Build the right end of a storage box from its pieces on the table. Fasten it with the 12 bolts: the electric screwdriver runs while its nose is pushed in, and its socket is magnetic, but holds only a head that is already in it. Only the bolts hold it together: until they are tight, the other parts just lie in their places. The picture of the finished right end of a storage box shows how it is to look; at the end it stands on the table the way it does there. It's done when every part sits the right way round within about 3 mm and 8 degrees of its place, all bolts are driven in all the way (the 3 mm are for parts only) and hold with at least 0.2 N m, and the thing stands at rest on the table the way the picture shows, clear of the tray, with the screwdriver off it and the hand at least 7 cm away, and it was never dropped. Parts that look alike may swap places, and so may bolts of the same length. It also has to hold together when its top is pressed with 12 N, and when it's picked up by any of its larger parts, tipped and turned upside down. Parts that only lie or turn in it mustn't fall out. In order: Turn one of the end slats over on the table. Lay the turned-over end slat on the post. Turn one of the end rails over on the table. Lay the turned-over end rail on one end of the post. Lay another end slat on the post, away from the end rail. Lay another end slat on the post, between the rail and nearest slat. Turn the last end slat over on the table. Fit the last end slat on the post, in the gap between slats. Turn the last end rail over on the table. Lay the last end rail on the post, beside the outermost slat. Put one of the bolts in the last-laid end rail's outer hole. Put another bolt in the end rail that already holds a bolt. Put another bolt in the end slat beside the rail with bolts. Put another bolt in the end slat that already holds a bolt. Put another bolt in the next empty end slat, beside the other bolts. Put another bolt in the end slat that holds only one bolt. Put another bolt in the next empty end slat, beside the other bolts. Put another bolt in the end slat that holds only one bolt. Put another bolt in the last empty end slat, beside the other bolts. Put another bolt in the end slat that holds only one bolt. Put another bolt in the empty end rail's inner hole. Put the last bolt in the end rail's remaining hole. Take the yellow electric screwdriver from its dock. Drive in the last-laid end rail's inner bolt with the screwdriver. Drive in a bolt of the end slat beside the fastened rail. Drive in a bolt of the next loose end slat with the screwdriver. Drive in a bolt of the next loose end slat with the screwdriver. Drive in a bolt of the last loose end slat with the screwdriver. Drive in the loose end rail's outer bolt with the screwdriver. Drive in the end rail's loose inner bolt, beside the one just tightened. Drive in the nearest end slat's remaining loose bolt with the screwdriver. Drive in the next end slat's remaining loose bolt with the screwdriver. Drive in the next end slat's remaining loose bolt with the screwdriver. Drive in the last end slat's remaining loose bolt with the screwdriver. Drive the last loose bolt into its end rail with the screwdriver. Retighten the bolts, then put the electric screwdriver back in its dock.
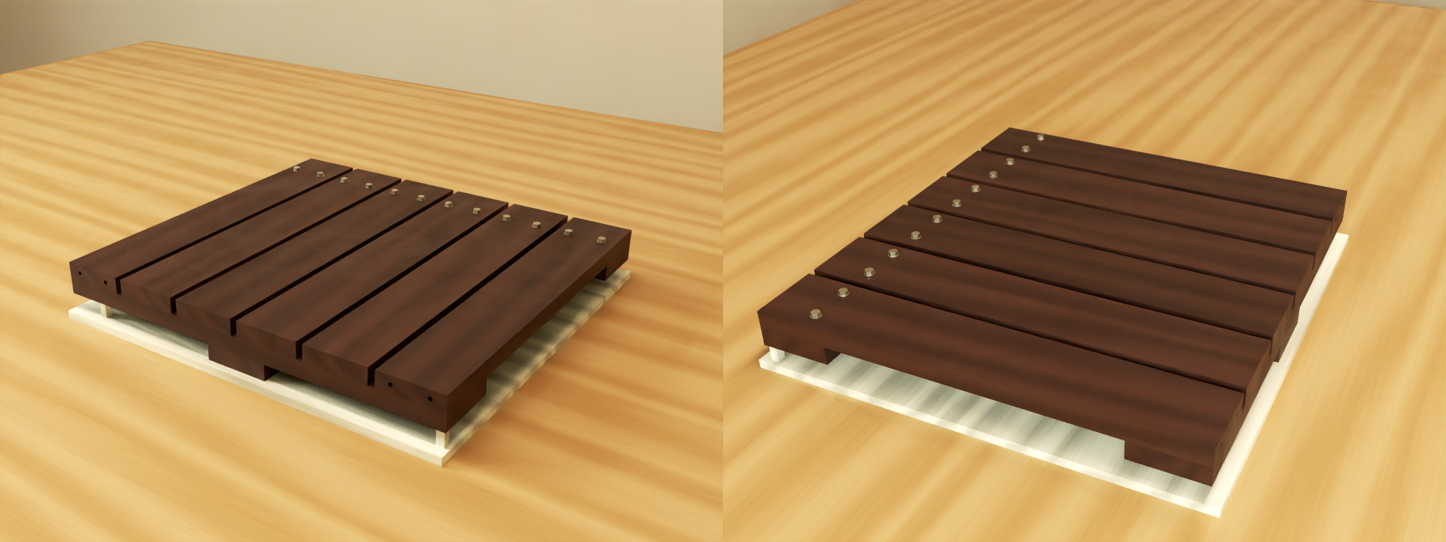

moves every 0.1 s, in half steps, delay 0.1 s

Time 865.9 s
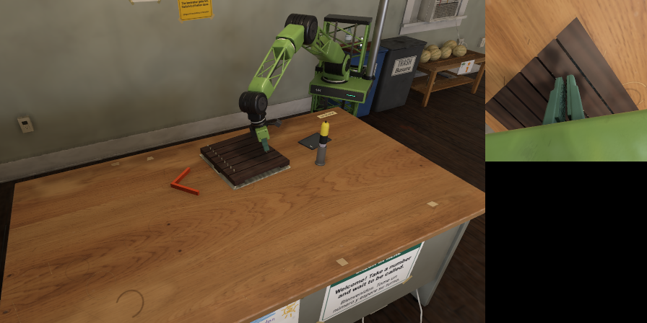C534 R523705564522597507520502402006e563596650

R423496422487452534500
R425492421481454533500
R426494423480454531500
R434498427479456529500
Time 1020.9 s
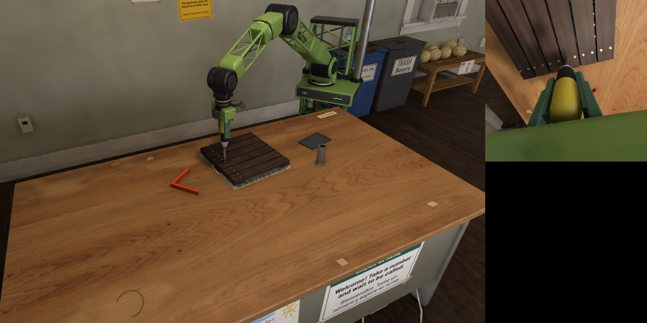C534 R479682556499600501556501417033e540583647

R500508500
R498510501
R500510503
R500510507
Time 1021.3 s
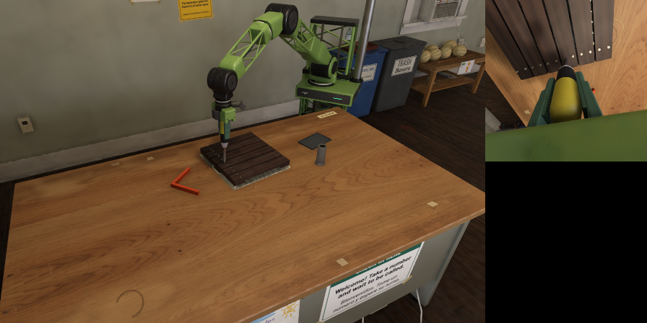C534 R479682555499600499556500417033e540583648

hold
R499512498
hold
hold
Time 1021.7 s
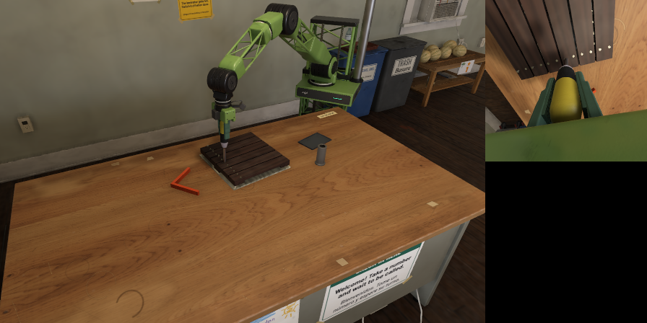C534 R479682556499600500556500417033e539583647

hold
hold
hold
hold
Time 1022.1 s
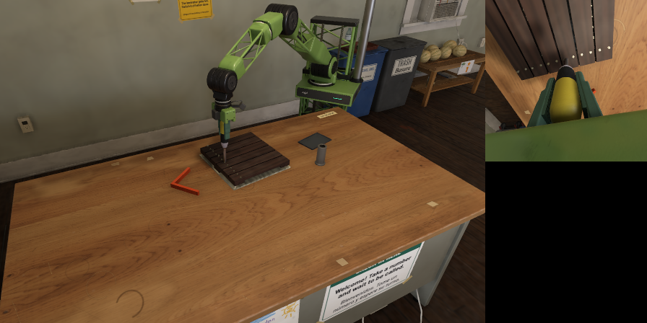C534 R479682555499600500556500417033e539583647

R504506499
R500498497
R496496501
hold
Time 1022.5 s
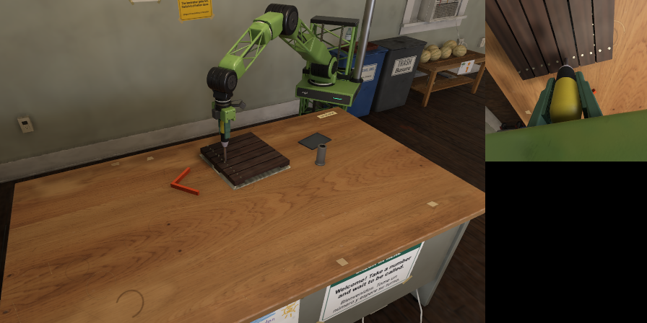C534 R479681555500600500556500417033e540583647

hold
hold
R500502500
hold
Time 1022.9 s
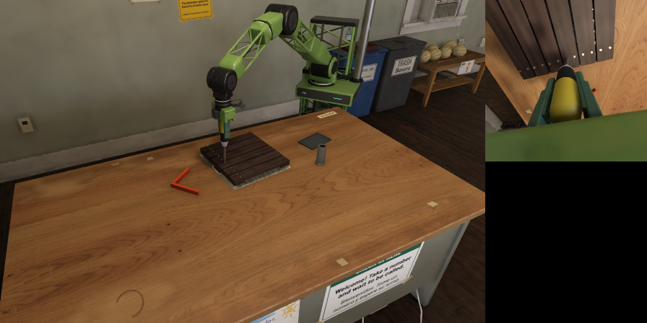C534 R479682555500600501556501417033e539583647

hold
hold
hold
hold
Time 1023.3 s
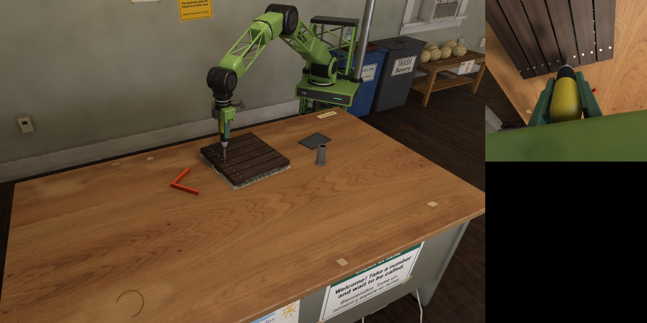C534 R479681555500600501556501417033e540583647

hold
hold
hold
hold
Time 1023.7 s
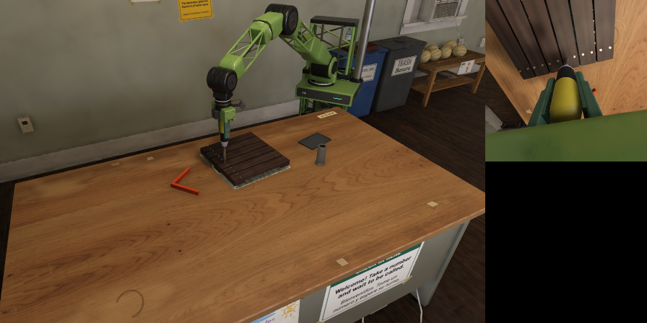C534 R479681555500600501556501417033e540583647

hold
hold
hold
hold
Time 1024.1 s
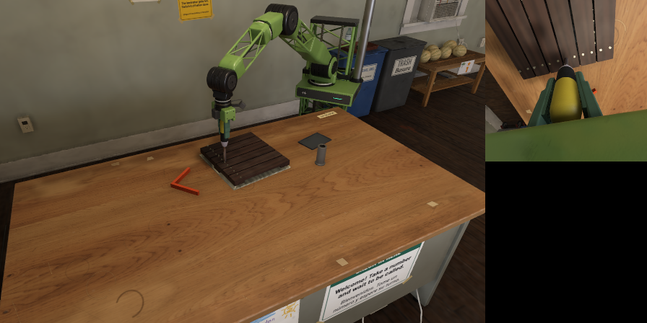C534 R479681555500600501556501417033e540583647

hold
hold
R500500500
R497490500
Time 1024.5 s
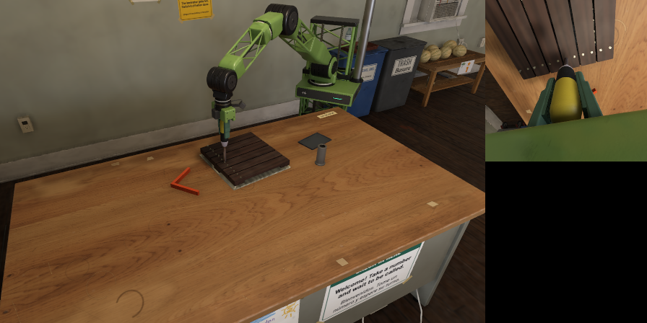C534 R479681555500600501556501417033e540583647

R494484499
R496484501
hold
R500498500
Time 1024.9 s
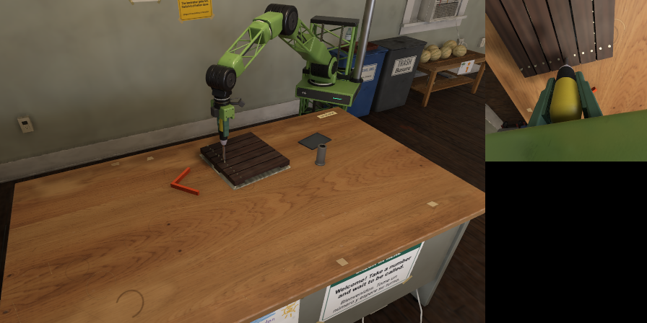C534 R478679555500600501556501417033e539583647

hold
hold
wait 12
R503502500
R504510499
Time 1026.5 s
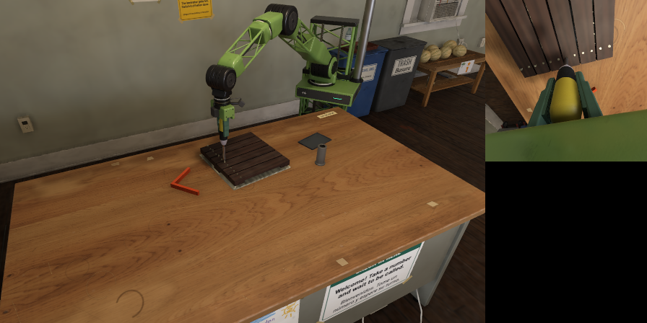C534 R478680555500600501556501417033e539583647

R503512498
R500510500
R500504500
hold
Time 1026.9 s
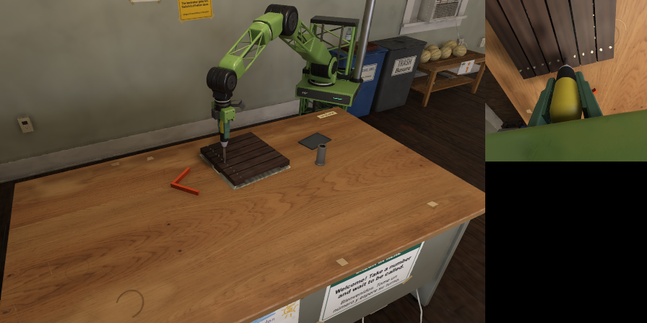C534 R479682555499600501556501417033e539584647

hold
R500504500
hold
hold
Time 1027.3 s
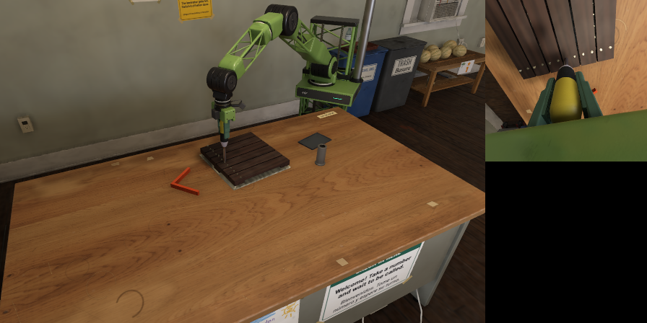C534 R479682555499600501556501417033e539584647

R500506500
R500508500
R500510500
hold
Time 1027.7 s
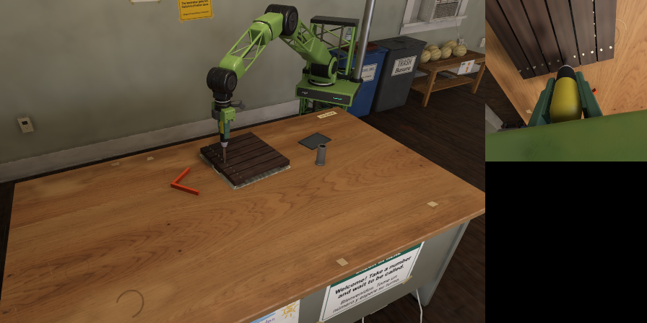C534 R479682555499600501556501417033e539584647

R500510500
hold
R500508500
R500510500
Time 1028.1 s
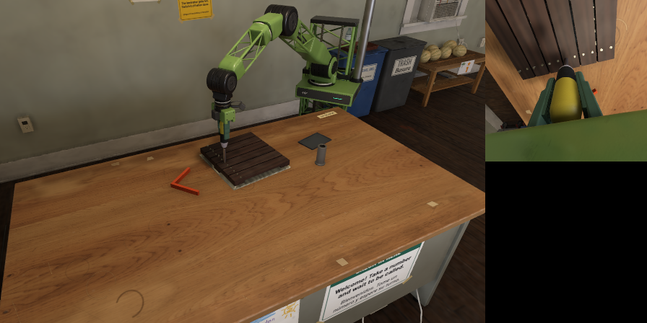C534 R479683555499600501556501417033e539584647

R500512500
hold
hold
hold
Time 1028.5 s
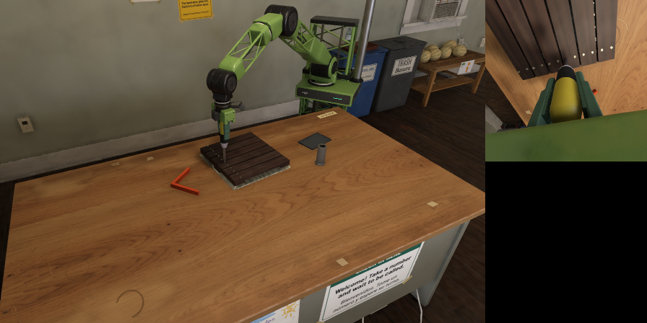C534 R479683555499600501556501417033e539584647

hold
hold
hold
hold
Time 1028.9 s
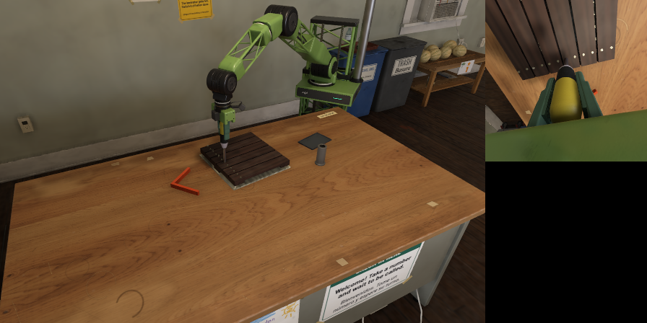C534 R479683555499600501556501417033e539584647

R500510500
R500512500
hold
hold
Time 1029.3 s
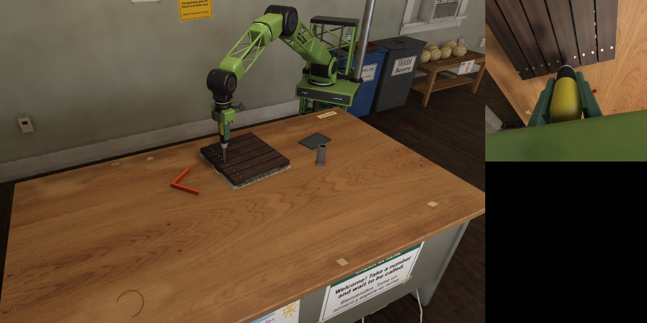C534 R479684555499600501556501417033e539585647

R500512500
hold
hold
R500512500
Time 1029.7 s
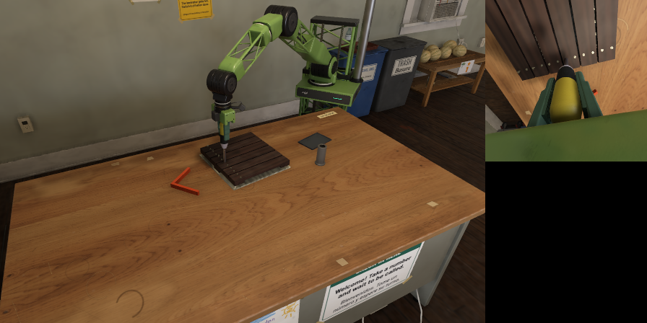C534 R479684555499600501556501417033e539585647

hold
R500512500
R502514499
hold
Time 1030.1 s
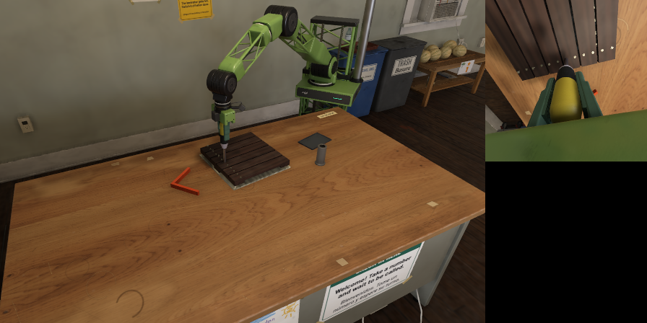C534 R479684555499600501556501417033e539585647

hold
hold
hold
hold
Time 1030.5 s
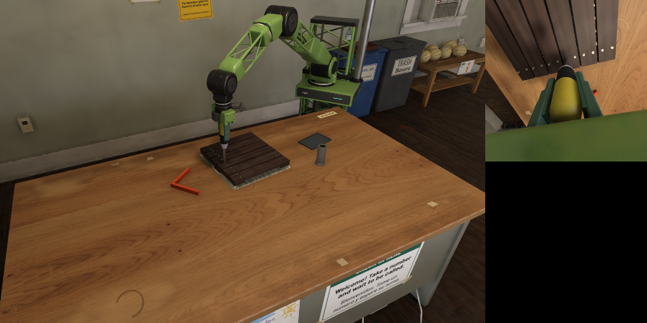C534 R479684555499600501556501417033e539585646

R500514500
hold
hold
hold
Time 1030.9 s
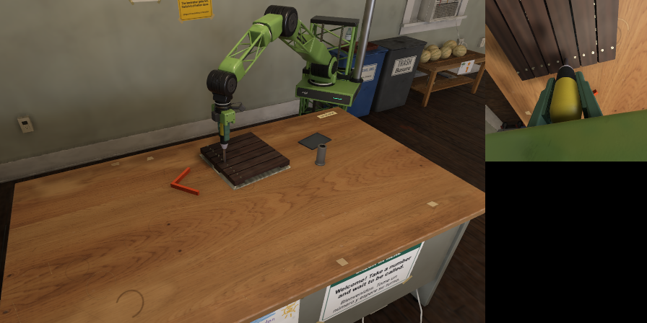C534 R479684555499600501556501417033e539585646

hold
hold
R500514500
hold
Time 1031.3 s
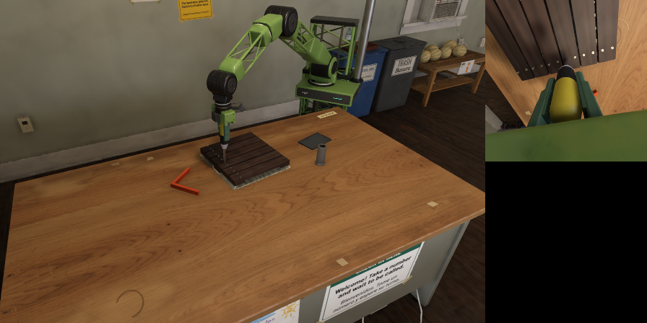C534 R479684555499600501556501417033e539585646

hold
hold
R500514500
hold
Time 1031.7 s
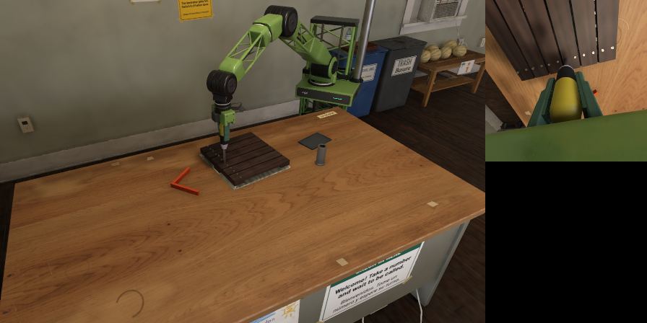C534 R479685555499600501556501417033e539585646

hold
hold
hold
R502516499
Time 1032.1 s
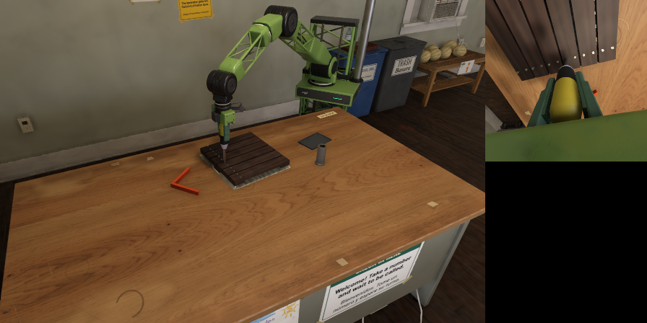C534 R479685555499600501556501417033e539585646

hold
R500514500
hold
hold
hold
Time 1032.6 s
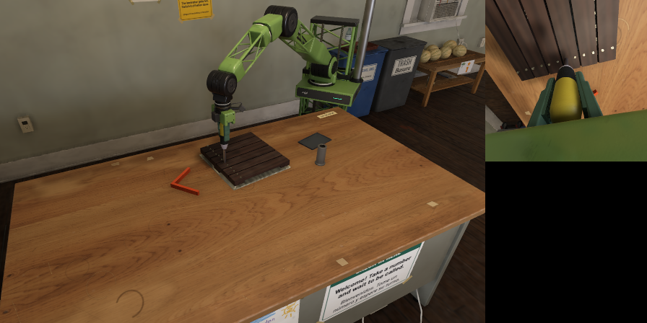C534 R479685555499600501556501417033e539585646

hold
hold
R502512499
R502504499
R502498499
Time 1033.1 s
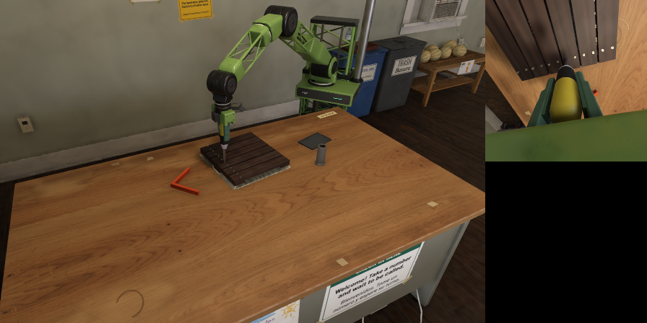C534 R479685555499600501556501417033e539585646

R500494500
R500494500
hold
hold
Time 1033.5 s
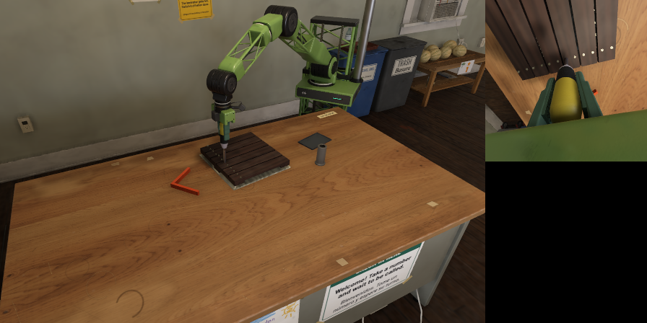C534 R479684555499600501556501417033e539585647

hold
hold
hold
hold
hold
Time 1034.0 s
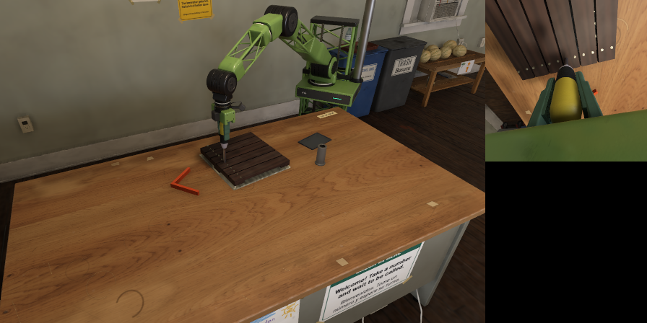C534 R479683555499600501556502417033e539585647

hold
hold
hold
hold
hold
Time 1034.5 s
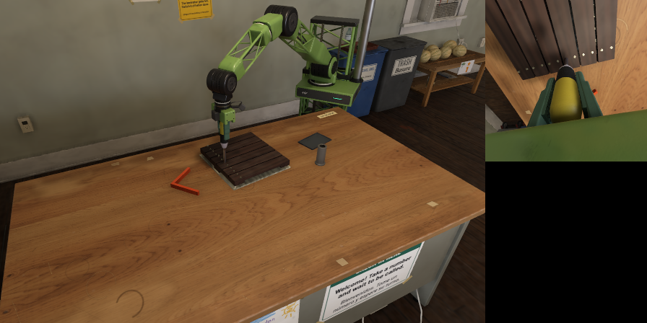C534 R479683555499600501556501417033e539585647

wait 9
R498484504
R495470511
R480474531
R469492549
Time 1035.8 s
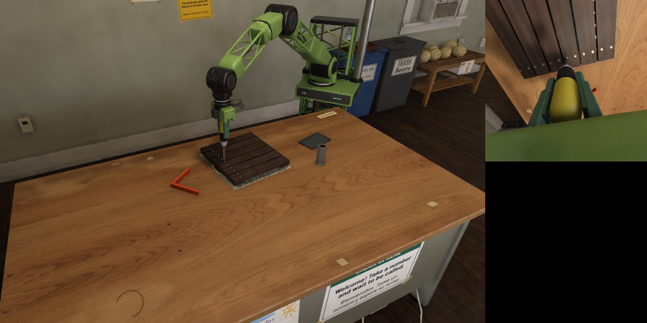C534 R478680556500600501556501417033e539583648

R469504549
R480506534
R487508516
R495508506
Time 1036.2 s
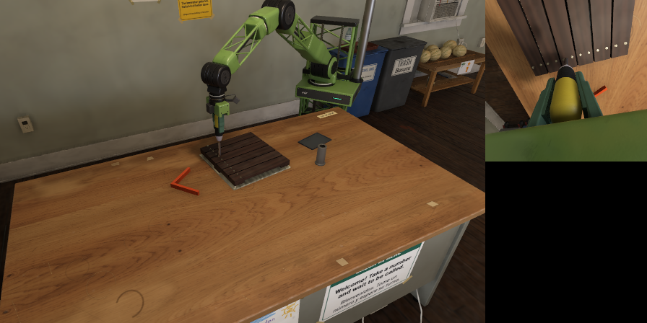C534 R472680565500600501556501417033e536579653

R500510500
R502508499
hold
hold
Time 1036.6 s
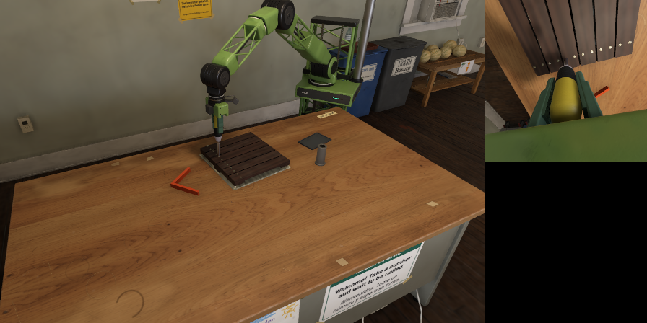C534 R472682566499600501556502417033e536579653

R500506500
hold
hold
hold
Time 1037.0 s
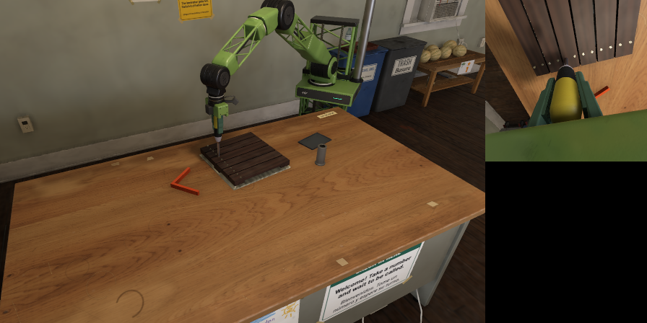C534 R471682566499600501556502417033e535579653

R500508500
R500510500
hold
R502510499
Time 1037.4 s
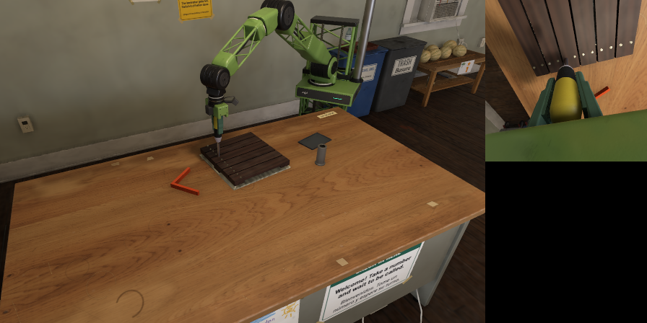C534 R471683566499600501556501417033e535579653

hold
R502510499
R500510500
hold
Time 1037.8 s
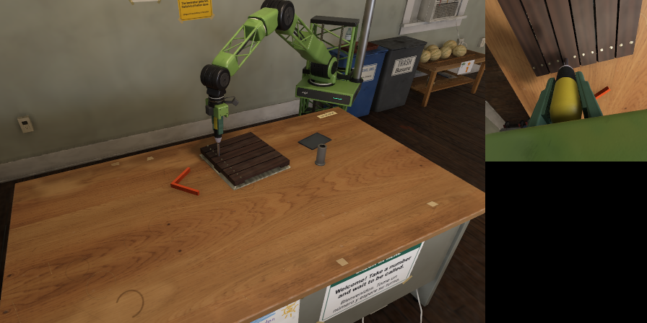C534 R472683566499600501556502417033e535580653

R500510500
hold
hold
hold
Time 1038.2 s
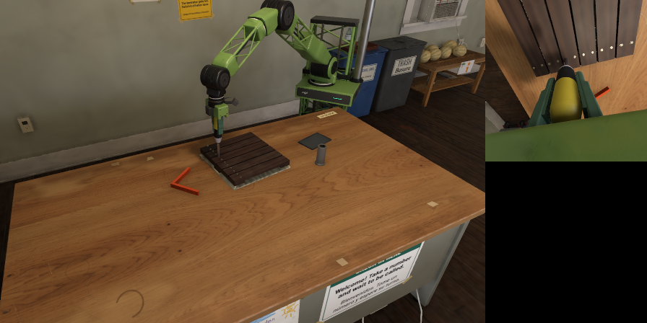C534 R471683566499600501556501417033e535580653

hold
hold
hold
R502510499
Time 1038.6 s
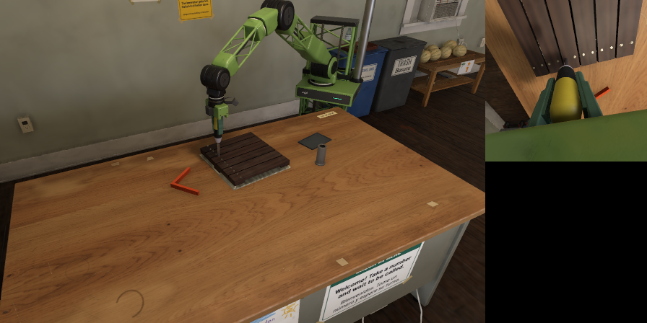C534 R471683566499600501556501417033e535580653

hold
R500510500
R500510500
hold
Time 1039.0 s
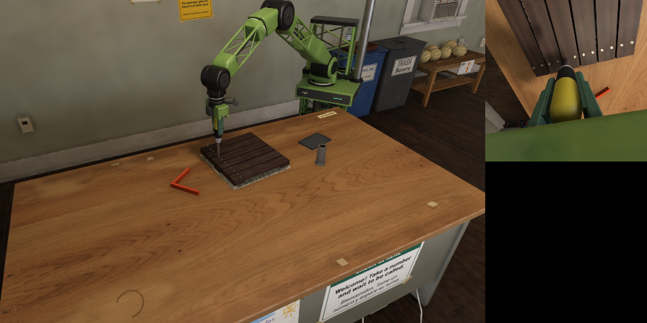C534 R472683566499600501556502417033e535580653

R502512499
hold
hold
hold
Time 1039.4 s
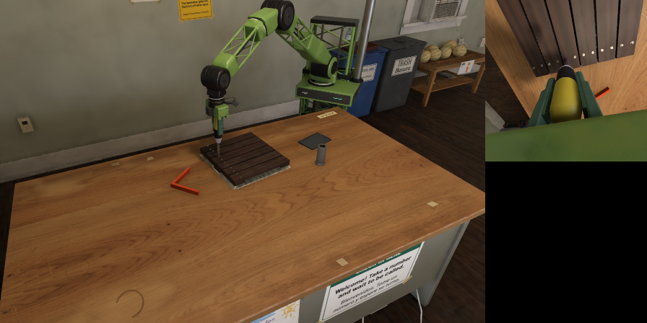C534 R472684566499600501556502417033e535580653

hold
R500512500
hold
hold
